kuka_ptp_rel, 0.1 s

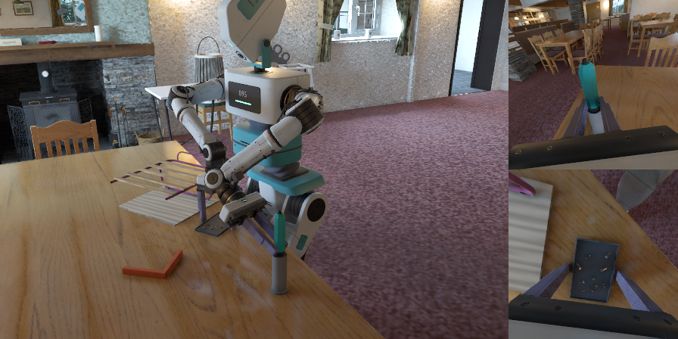R joints 92 -18 -117 74 -80 65 64, 367 141 772, 0 0 -100, -41 91 0, 114. L joints 103 47 -136 90 -119 102 -35, 442 557 888, -14 86 -48, 99 16 1, 28. Torso joints 331. Base. Camera 1086 1335 1477, -56 -76 -35, -80 60 -2

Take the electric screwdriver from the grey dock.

R: PTP_REL {A1 0.84, A2 0.23, A3 0.57, A4 0.77, A5 0.25, A6 0.47, A7 0.31}
L: PTP_REL {A1 1.22, A2 0.48, A3 0.08, A4 0.83, A5 0.08, A6 0.82, A7 -0.54}
L: GRIP(0.0)
